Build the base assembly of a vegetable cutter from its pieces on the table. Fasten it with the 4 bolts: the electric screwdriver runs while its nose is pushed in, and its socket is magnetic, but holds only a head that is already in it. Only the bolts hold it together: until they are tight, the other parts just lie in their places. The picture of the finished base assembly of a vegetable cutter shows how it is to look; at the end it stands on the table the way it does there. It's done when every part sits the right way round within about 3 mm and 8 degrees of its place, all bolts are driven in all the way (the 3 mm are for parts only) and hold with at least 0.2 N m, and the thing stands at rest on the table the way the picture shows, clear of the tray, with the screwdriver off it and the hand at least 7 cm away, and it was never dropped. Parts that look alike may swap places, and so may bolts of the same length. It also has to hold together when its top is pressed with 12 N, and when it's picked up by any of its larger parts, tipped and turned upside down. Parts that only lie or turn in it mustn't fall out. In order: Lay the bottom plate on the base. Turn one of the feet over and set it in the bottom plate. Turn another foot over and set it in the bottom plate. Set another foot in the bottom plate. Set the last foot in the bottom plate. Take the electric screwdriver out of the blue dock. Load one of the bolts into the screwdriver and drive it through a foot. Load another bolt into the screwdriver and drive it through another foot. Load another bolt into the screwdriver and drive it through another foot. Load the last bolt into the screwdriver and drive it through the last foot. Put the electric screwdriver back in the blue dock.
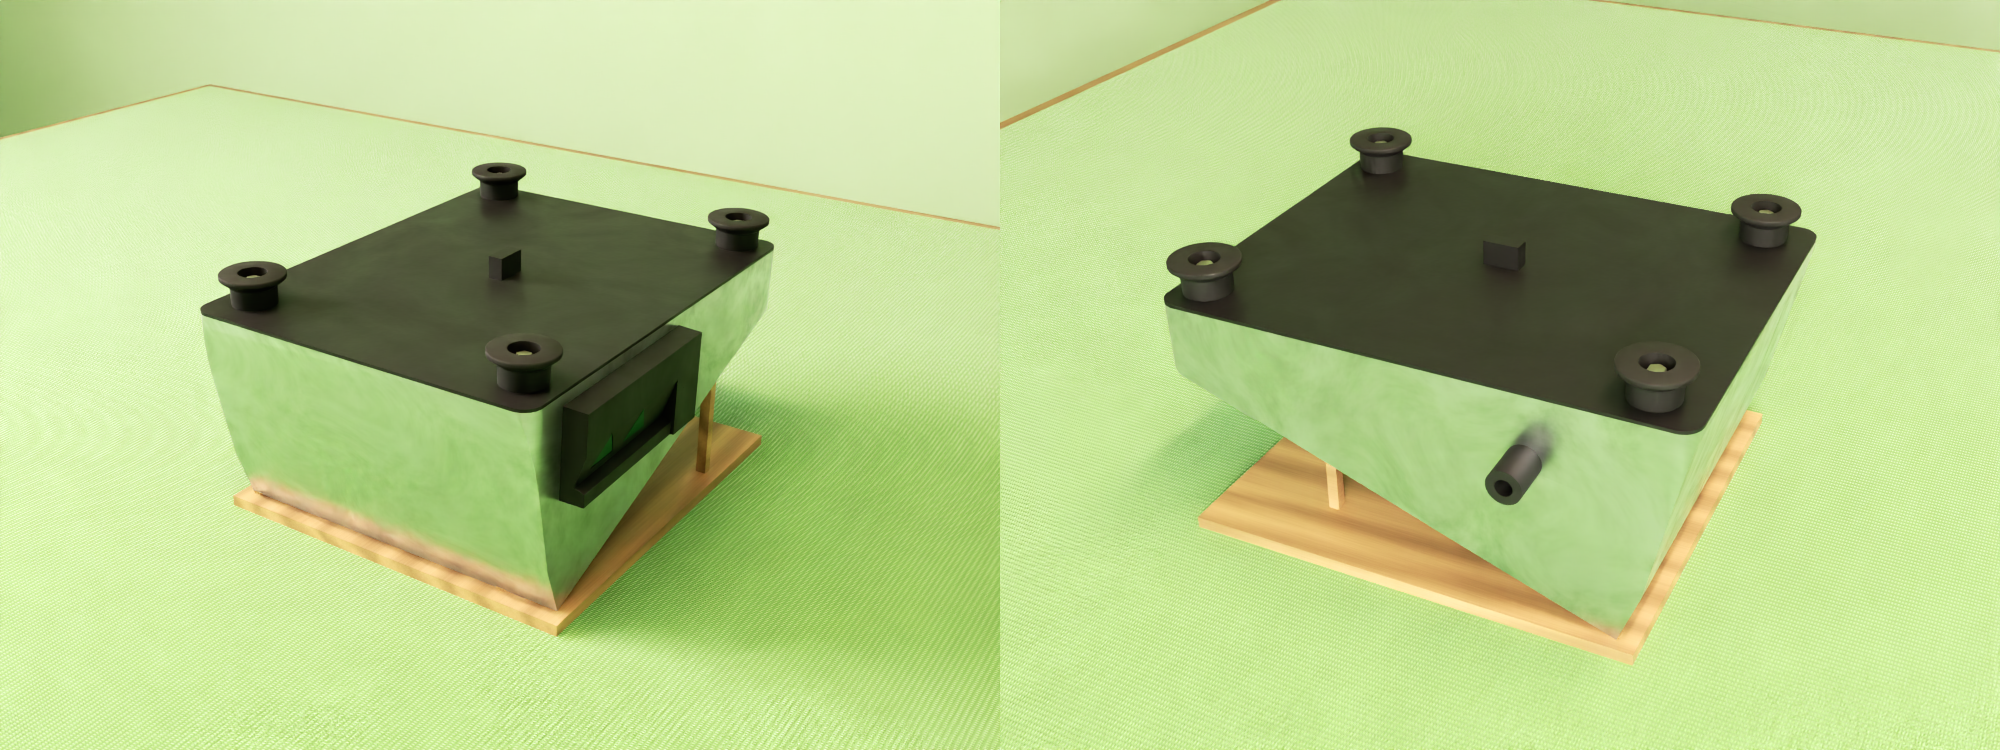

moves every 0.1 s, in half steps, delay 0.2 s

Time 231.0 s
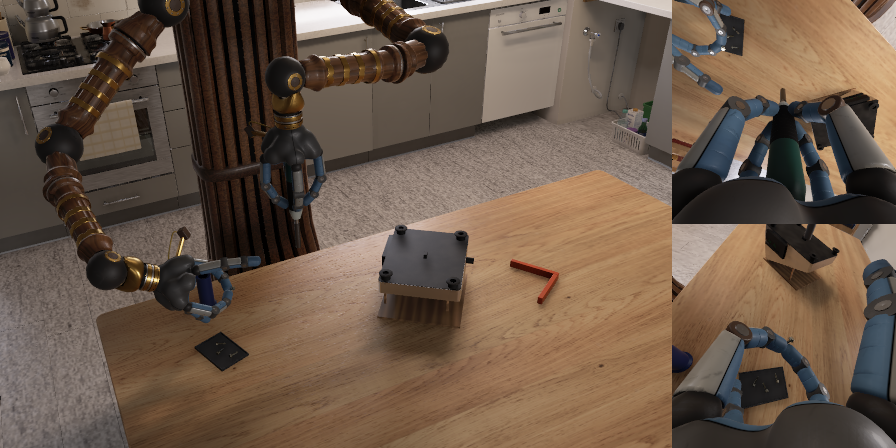C531 R432726560581548534515539409000t500492663i629500670m500508663r371500671e328659624 L471678579500600500478500597025t500522678i523499678m500477678r478499678e550616647

R472510505503510534500 Lt501479488
R474514505502512532500 Lt501479488
R480518505500516531500m500496497 Lt501479487
R484522506499518533500e490456477 Lt501479487
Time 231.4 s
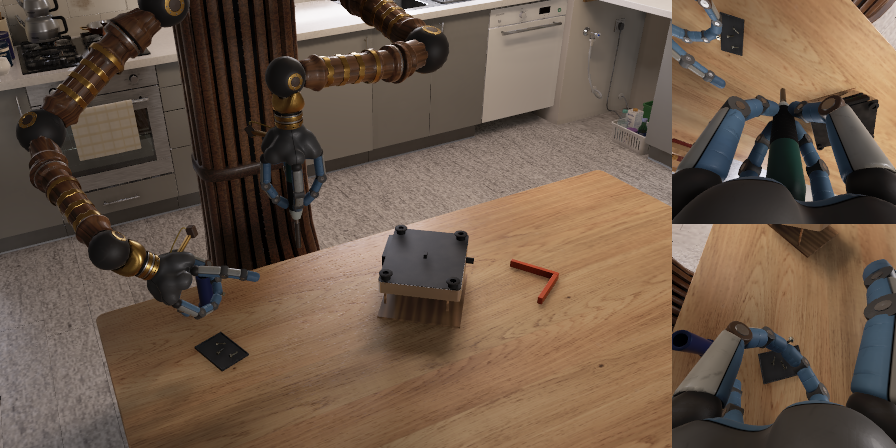C531 R425729560568567530496544410000t500492663i629500670m500508663r371500671e320648621 L471678579500600500478500597025t500522678i523499678m500477678r478499678e550616647

R486524505497518532500 Lt501479487
R488524505496518530500 Lt501479487
R488526505494520529500 Lt501479487
R489526503494520529500e511462466 Lt501479488
